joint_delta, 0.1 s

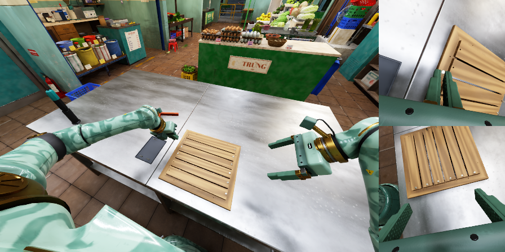R joints 43 27 -19 113 124 -134 12, 460 -136 192, 1 59 -81, 100 -3 -1, 110. L joints 40 58 -45 111 80 -71 75, 506 258 65, 38 -33 -86, 16 -90 41, 6. Torso joints 285. Base. Head 23 46. Camera 162 32 562, 64 27 -72, 39 -92 0

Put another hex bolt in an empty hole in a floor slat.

L533450458526391430472494 B500500500 E501500
